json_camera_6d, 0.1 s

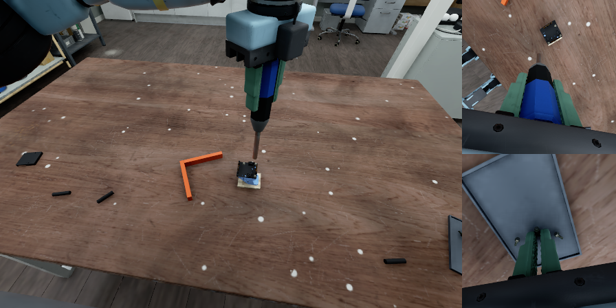R 564 199 473, 6 62 78, -74 -50 45, 7. L 51 -92 338, 0 67 74, 79 -46 41, 33. Base. Head 8 48. Camera 1261, 0 -67 -74
{"right": {"position": [0.564, 0.199, 0.473], "rotation": [-0.672, 0.604, -0.428, -0.738, -0.501, 0.452], "gripper": 0.007}, "left": {"position": [0.051, -0.092, 0.338], "rotation": [-0.619, -0.584, 0.525, 0.786, -0.459, 0.415], "gripper": 0.033}, "base": [0.000, 0.000, 0.000], "head": [0.138, 0.839]}

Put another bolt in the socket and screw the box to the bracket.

{"right": {"position": [0.564, 0.199, 0.473], "rotation": [-0.672, 0.605, -0.427, -0.738, -0.501, 0.452], "gripper": 0.008}, "left": {"position": [0.051, -0.093, 0.337], "rotation": [-0.619, -0.584, 0.525, 0.786, -0.459, 0.415], "gripper": 0.000}, "base": [0.000, 0.000, 0.000], "head": [0.138, 0.839]}
